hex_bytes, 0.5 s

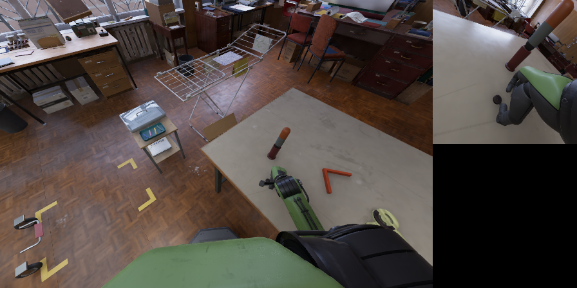R 272 688 278, 2 100 1, 33 -2 94, 18, tips 17 24 107, 17 70 108, 6 44 74, -10 41 66. Base. Head -5 54. Camera 1467, 0 81 59, 100 0 0

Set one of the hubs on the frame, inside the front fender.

8557F390D84282E7D2CF5800800800800800800800800800800800800800800800800800
